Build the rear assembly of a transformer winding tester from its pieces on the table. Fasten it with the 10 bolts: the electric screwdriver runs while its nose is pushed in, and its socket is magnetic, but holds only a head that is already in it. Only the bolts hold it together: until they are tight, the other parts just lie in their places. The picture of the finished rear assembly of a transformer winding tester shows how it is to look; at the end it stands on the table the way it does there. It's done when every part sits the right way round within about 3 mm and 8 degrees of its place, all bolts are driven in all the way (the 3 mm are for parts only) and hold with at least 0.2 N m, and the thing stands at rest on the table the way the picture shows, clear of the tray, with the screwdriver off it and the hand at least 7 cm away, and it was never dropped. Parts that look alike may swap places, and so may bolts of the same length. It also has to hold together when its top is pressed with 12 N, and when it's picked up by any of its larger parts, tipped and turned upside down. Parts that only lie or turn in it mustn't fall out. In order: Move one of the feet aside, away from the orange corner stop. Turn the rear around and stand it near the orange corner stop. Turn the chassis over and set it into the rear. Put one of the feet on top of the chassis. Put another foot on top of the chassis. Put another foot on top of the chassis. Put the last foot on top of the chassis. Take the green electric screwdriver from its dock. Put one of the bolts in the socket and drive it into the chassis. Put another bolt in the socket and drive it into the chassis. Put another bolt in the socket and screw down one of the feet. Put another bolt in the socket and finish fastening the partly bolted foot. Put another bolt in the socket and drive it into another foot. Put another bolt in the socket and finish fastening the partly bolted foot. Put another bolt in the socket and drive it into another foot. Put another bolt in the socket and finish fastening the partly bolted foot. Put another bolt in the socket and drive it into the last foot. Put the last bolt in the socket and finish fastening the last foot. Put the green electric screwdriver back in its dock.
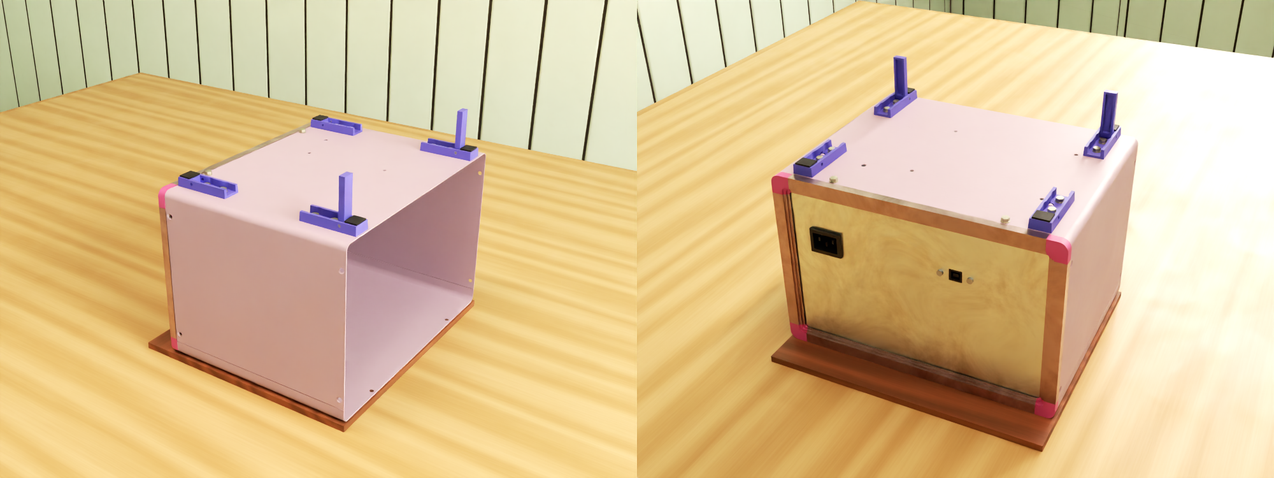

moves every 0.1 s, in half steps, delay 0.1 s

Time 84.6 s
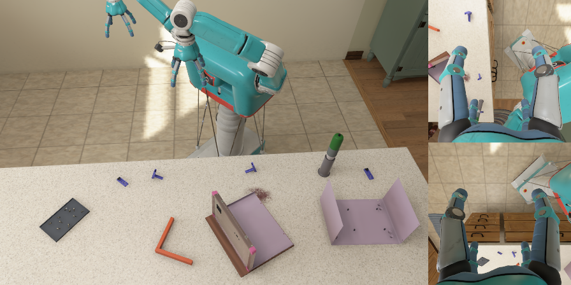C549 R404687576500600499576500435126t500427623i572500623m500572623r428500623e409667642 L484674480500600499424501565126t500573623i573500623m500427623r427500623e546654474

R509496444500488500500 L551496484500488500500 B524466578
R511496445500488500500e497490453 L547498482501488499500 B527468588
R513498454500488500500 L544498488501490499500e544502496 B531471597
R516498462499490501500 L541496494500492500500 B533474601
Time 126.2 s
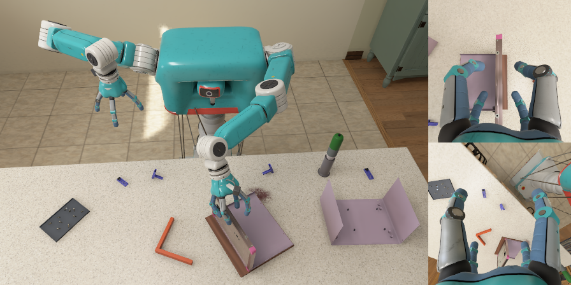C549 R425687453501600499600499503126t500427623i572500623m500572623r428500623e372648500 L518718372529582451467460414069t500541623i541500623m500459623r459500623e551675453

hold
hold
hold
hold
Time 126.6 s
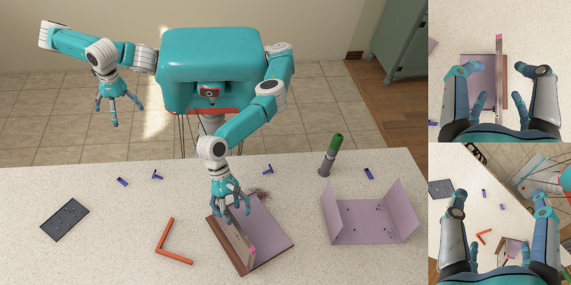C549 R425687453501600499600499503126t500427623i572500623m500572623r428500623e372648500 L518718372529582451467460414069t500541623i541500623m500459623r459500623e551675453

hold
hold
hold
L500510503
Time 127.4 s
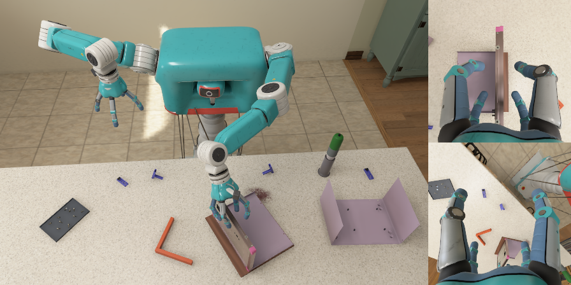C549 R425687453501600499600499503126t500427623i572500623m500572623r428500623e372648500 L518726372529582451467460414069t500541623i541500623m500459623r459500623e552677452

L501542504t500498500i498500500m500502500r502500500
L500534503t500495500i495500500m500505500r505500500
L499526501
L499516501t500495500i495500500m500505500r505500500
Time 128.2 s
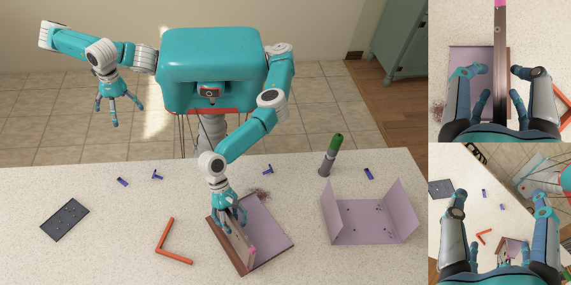C549 R425687453501600499600499503126t500427623i572500623m500572623r428500623e372648500 L518737373529582450467460415053t500533623i533500623m500467623r467500623e553684451

Lt500474488i464500482m500536482r536500482
Lt500472485i464500477m500537477r536500477
Lt500480489i474500484m500526484r526500484
Lt500489495i483500490m500518490r522500487
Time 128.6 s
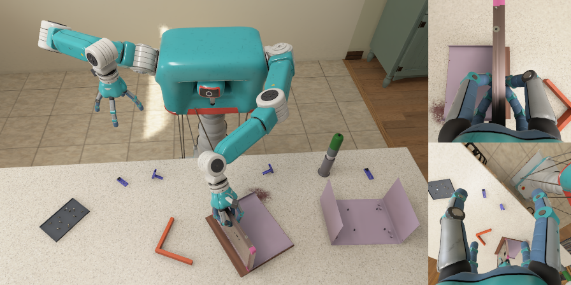C549 R425687453501600499600499503126t500427623i572500623m500572623r428500623e372648500 L518737373529582450467460415004t500510614i508500613m500492613r489500615e553684451

hold
Li482500488m500518488r522500485
Lt500489493i482500487m500518487r522500484
Lr522500483
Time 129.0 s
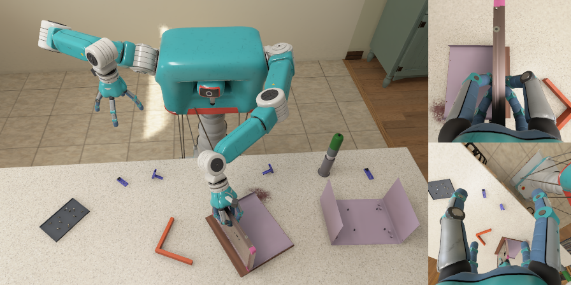C549 R425687454501600499600499503126t500427623i572500623m500572623r428500623e372648500 L517736373529582450467460415004t500509616i507500615m500492615r490500617e553683451

hold
hold
hold
hold
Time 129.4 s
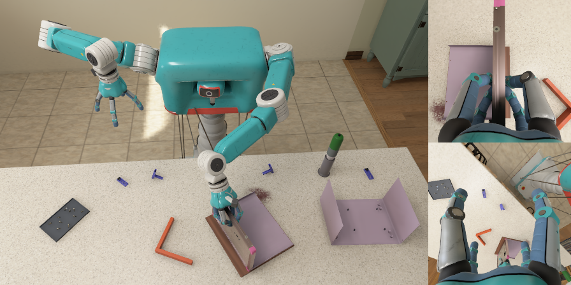C549 R425687454501600499600499503126t500427623i572500623m500572623r428500623e372648500 L517736373529582450467460415003t500509616i507500615m500492615r490500617e553683451

hold
hold
hold
hold
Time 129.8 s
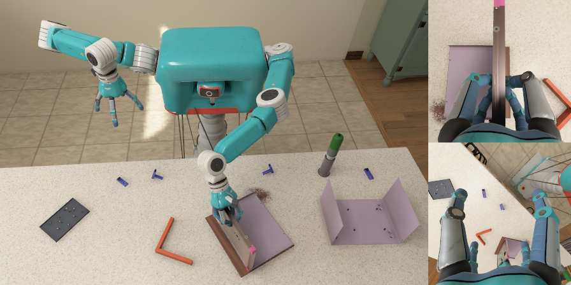C549 R425687454501600499600499503126t500427623i572500623m500572623r428500623e372648500 L517736373529582450467460415003t500509616i507500615m500492615r490500617e553683451

L504498499
L504478499
L507452499
L507426504500506500500i482500486m500518486
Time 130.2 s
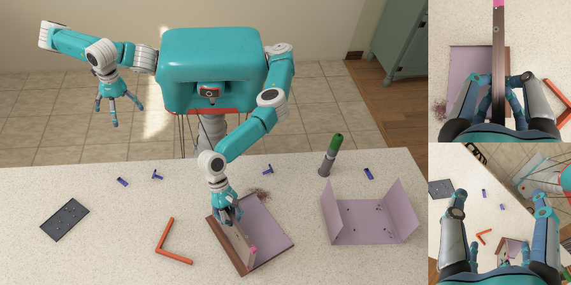C549 R425687453501600499600499503126t500427623i572500623m500572623r428500623e372648500 L518735373529582451467461414003t500509616i507500616m500493616r489500618e553683451

L501414516500514500500
L494430525499528499500i481500485m500519485
L491456534500540497500r523500482
L489472541501548499500
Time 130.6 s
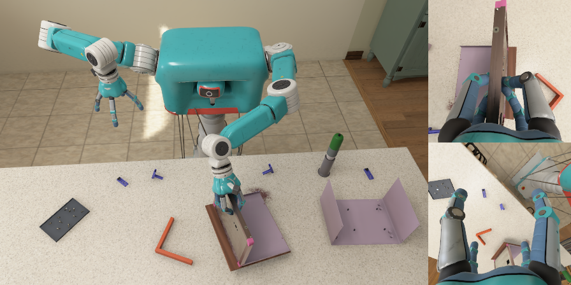C549 R425687453501600499600499503126t500427623i572500623m500572623r428500623e372648500 L518721376521582447455460420002t500508616i508500616m500493616r489500618e560673451

L488472545500550500500
L492474549499550499500
L492474552499550499500
L495476552501550499500
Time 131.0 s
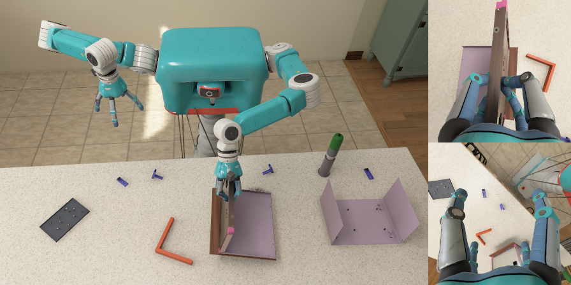C549 R425687453501600499600499503126t500427623i572500623m500572623r428500623e372648500 L515717385500582442429460442002t500508616i508500616m500492616r489500618e576668452

L496478551501550499500
L496480554499550499500
L496482557499550499500
L496484557499550499500
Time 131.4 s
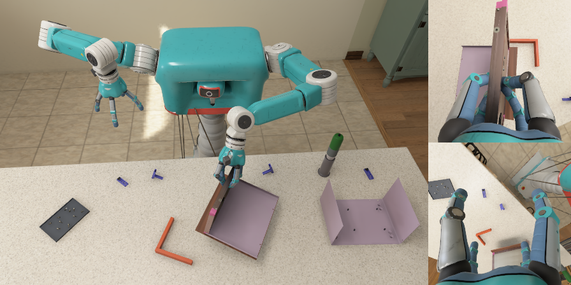C549 R425687453501600499600499503126t500427623i572500623m500572623r428500623e372648500 L513714396479582446413460473002t500508616i507500616m500492616r489500618e589667455

L501484555499550499500
L503484552499550499500
L503486550499550499500
L502488551499550499500e532508513
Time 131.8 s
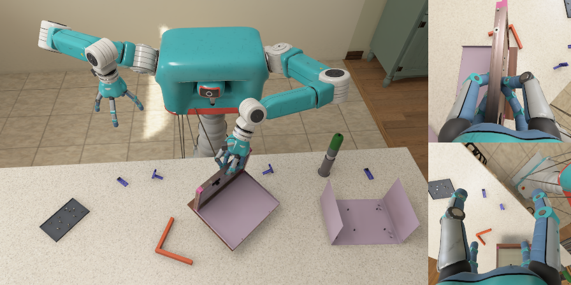C549 R425687453501600499600499503126t500427623i572500623m500572623r428500623e372648500 L513713408461582458409460507002t500508616i507500616m500492616r489500618e600668458

L502490551499550499500
L505490551499550499500
L509490547499550499500
L509494544499550499500
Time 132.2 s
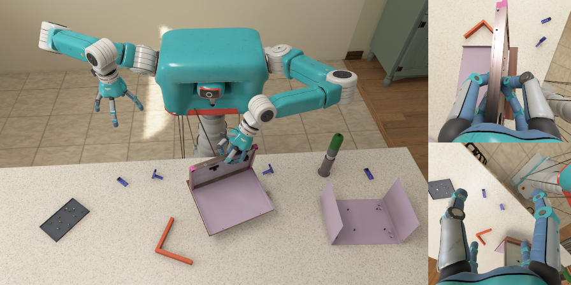C549 R425687453501600499600499503126t500427623i572500623m500572623r428500623e372649500 L514712418448582475417460539002t500508616i507500616m500492616r489500618e607671460

L509496541499550499500
L509494538499550501500
L509494536499550501500
L509496533497550500500e499516496
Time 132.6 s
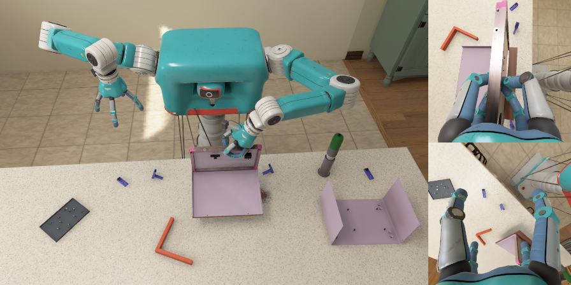C549 R425687453501600499600499503126t500427623i572500623m500572623r428500623e372649500 L516713427443582496437459566002t500508616i507500616m500493616r489500618e610677461

L508498528497552500500
L510498524497550500500
L508500520499550501500
L508500514499550501500
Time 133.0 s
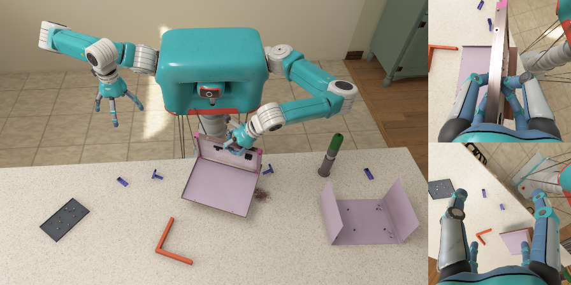C549 R425687453501600499600499503126t500427623i572500623m500572623r428500623e372648500 L518714433445582517466460585002t500508616i507500616m500493616r489500618e609681459

L508502511497550500500
L507502510497550500500
L506504506499550501500
L506506500499550501500e459506484
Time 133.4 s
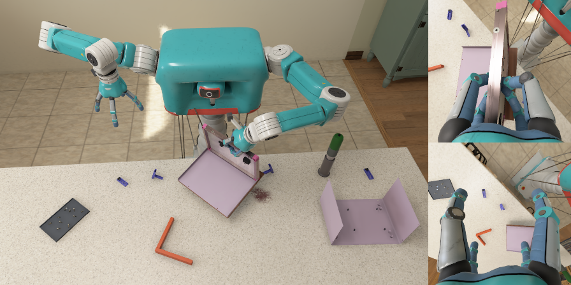C549 R425687453501600499600499503126t500427623i572500623m500572623r428500623e372648500 L519716435455582536499460591002t500508616i507500616m500493616r489500618e603685456

L504508496499550501500
L503506492499550501500
L500508489499550501500
L499510484499550501500
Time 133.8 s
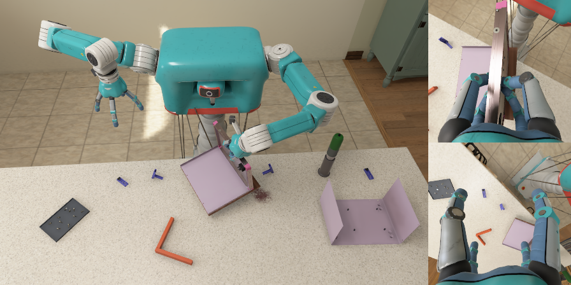C549 R425687453501600499600500503126t500427623i572500623m500572623r428500623e372648500 L521719434471582550533459585002t500508616i507500616m500493616r489500618e593687452

L499510482499548501500
L499514482499544501500
L499518482499540501500
L502530490499526501500
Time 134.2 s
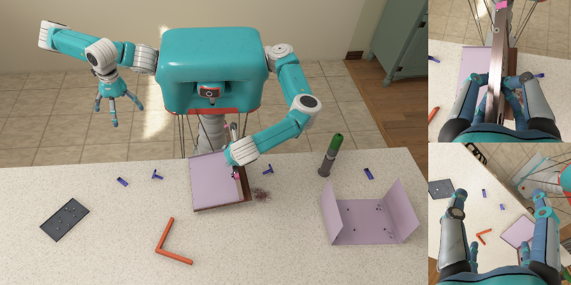C549 R425687453501600499600499503126t500427623i572500623m500572623r428500623e372648500 L521723430490582557560459569002t500508616i507500616m500493616r489500618e579688449

L503542500
L501544501
L497538500
L490536501
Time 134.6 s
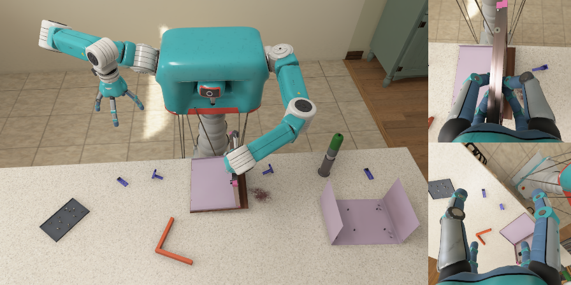C549 R426687454500600499600500503126t500427623i572500623m500572623r428500623e372648500 L522732429494582557565460564002t500508616i507500616m500493616r490500618e575692449

L494524503
L500510503
hold
hold
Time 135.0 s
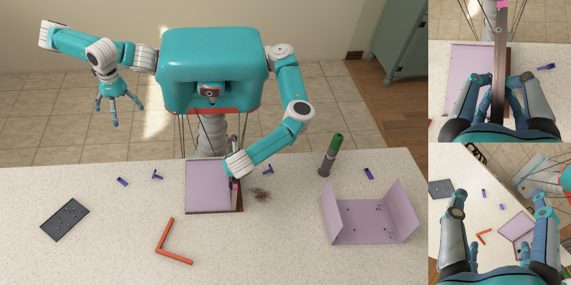C549 R425687454501600499600499503126t500427623i572500623m500572623r428500623e372648500 L521736429494582557566460564003t500509616i507500616m500492616r490500617e575695449

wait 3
L499510504t500492494i484500487m500517487r520500485
Lt500503501i497500497m500504497r507500495
Lt500519506i518500505m500482505r485500504
Lt500527507i529500507m500471507r474500506
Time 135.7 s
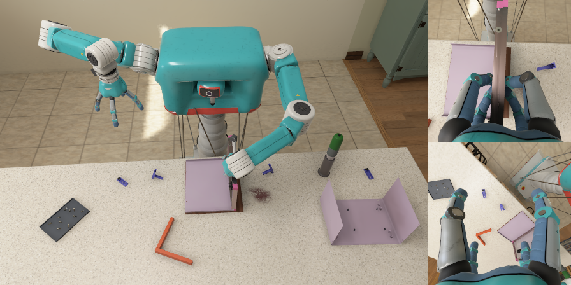C549 R425687454501600499600499503126t500427623i572500623m500572623r428500623e372648500 L521736429493582557566460564003t500509616i507500616m500492616r490500617e575695449

Lt500526506i531500507m500468507r470500506
Lt500514502i519500503m500481503r481500503
Lt500504500i508500501m500493501r492500501
Lr499500500
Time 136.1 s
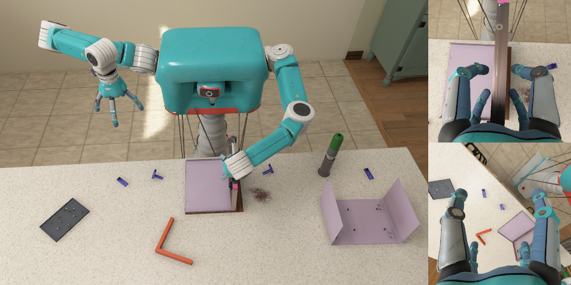C549 R425687453501600499600499503126t500427623i572500623m500572623r428500623e372648500 L521738429494582557565460564059t500537623i535500623m500464623r464500623e575696449

L501490501t500504500i505500500m500496500r495500500
L501472501t500505500
L501454499m500496500r496500500
L500442497
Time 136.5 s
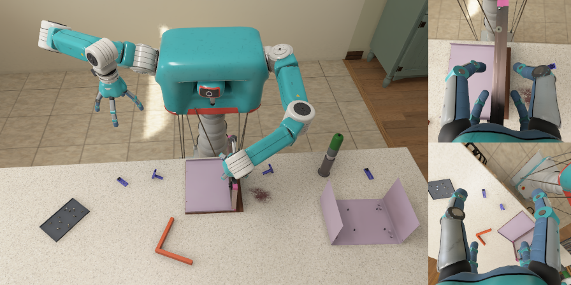C549 R425687453501600499600499503126t500427623i572500623m500572623r428500623e372648500 L521736429494582557565460564066t500540623i539500623m500461623r460500623e575695449

L499442499
L500446500e496462501
L501456501
L501464501e500468503
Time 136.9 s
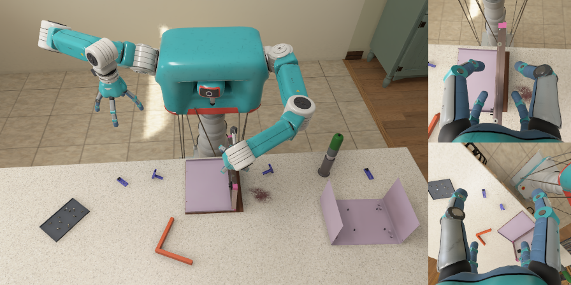C549 R425687453501600499600499503126t500427623i572500623m500572623r428500623e372648500 L521724428494582557565460564069t500542623i541500623m500459623r459500623e574688449

L499476501
L499486501
hold
L501496501
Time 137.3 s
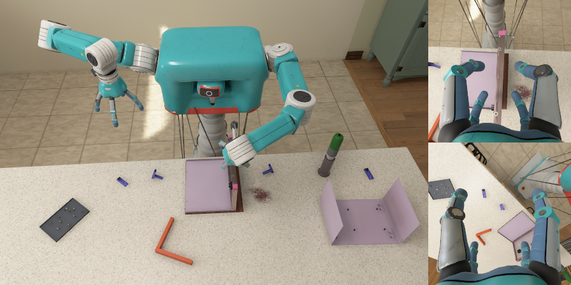C549 R425687453501600499600499503126t500427623i572500623m500572623r428500623e372648500 L521719428494582557565460564069t500542623i541500623m500459623r459500623e574683449

hold
hold
hold
hold
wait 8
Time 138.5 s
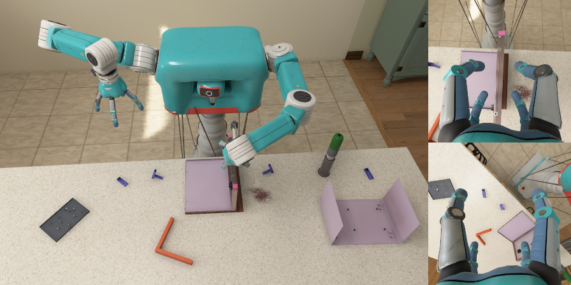C549 R425687453501600499600499503126t500427623i572500623m500572623r428500623e372648500 L521719428494582557565460564069t500542623i541500623m500459623r459500623e574683449

hold
hold
hold
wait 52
L501494501499496499500
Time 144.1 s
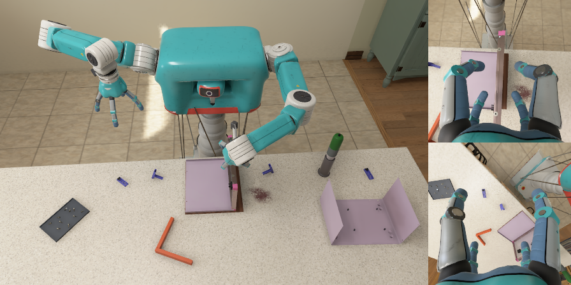C549 R425687453501600499600499503126t500427623i572500623m500572623r428500623e372648500 L521719428494582557565460564069t500542623i541500623m500459623r459500623e574683449

L507488499497488489500
L514480495496478476500e501472504
L520476492493468467500e500454506
Re500500500 L527476488491462464500e501444510
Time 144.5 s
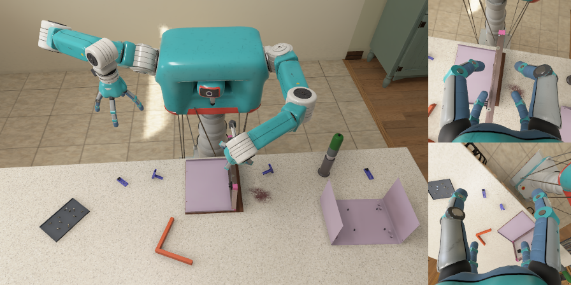C549 R425687453501600499600499503126t500427623i572500623m500572623r428500623e372648500 L523717427497584555552454572069t500542623i541500623m500459623r459500623e574680450

L534476486489460463500
L540482484491460462500e501456513
L540476478488460464500e496444515
L541476479485460464500e496450515
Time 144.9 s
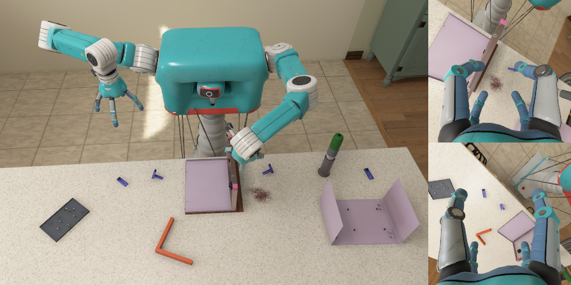C549 R425687453501600499600499503126t500427623i572500623m500572623r428500623e372648500 L531713423506587549514451586069t500542623i541500623m500459623r459500623e575670452

L546478478485460464500
L548482475485458467500
L550486474484458469500
L550484474482458467500
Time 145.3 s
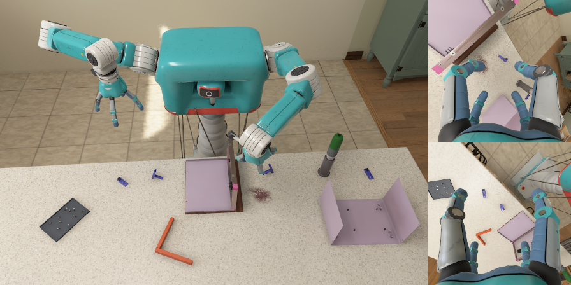C549 R425687453501600499600499503126t500427623i572500623m500572623r428500623e372648500 L541710418514590542475462589069t500542623i541500623m500459623r459500623e575662454

L550484474482458467500
L551488473481458469500
L553492474478458471500
L556494474478458471500e510484507
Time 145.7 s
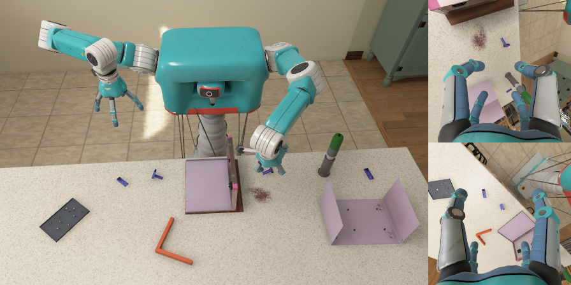C549 R425687453501600499600499503126t500427623i572500623m500572623r428500623e372648500 L552708412523591536441483579069t500542623i541500623m500459623r459500623e575660455

L556494474476458473500
L554496473476458473500
L554500470475458474500
L553500468474458476500
